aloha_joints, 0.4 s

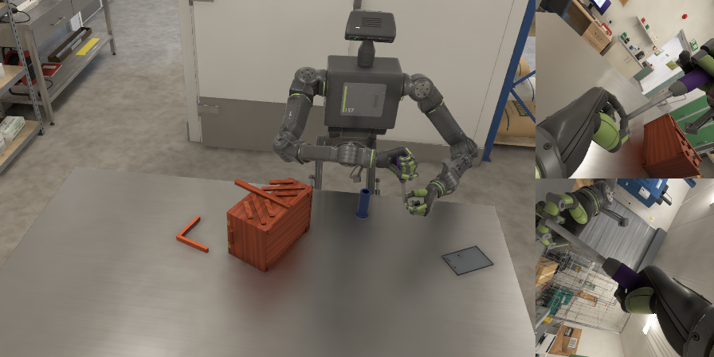R joints 67 14 -53 78 -64 35 49, 589 133 1102, 72 68 -9, -67 73 15, 0, tips 35 63 103, 20 37 69, 6 36 68, -9 33 63, -22 37 54. L joints 16 42 -23 106 87 -24 49, 519 122 934, 14 -99 -9, -99 -15 9, 0, tips 17 -41 105, 19 -54 107, 7 -45 63, -11 -42 56, -22 -42 51. Torso joints 372. Base. Camera 1960 -254 2090, -80 -5 -60, -7 100 1
[0.277, 0.730, -0.408, 1.854, 1.523, -0.424, 0.864, 0.00, 0.017, -0.041, 0.105, 0.019, -0.054, 0.107, 0.007, -0.045, 0.063, -0.011, -0.042, 0.056, -0.022, -0.042, 0.051, 1.163, 0.242, -0.931, 1.369, -1.111, 0.613, 0.858, 0.00, 0.035, 0.063, 0.103, 0.020, 0.037, 0.069, 0.006, 0.036, 0.068, -0.009, 0.033, 0.063, -0.022, 0.037, 0.054, 0.372, 0.000, 0.000, 0.000]

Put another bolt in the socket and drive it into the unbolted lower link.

[0.270, 0.727, -0.406, 1.843, 1.543, -0.424, 0.832, 0.00, 0.020, -0.050, 0.100, 0.022, -0.043, 0.098, 0.007, -0.045, 0.063, -0.011, -0.043, 0.056, -0.021, -0.042, 0.051, 1.153, 0.241, -0.930, 1.373, -1.114, 0.608, 0.848, 0.00, 0.034, 0.066, 0.101, 0.021, 0.044, 0.058, 0.006, 0.044, 0.059, -0.010, 0.043, 0.052, -0.021, 0.037, 0.055, 0.372, 0.000, 0.000, 0.000]
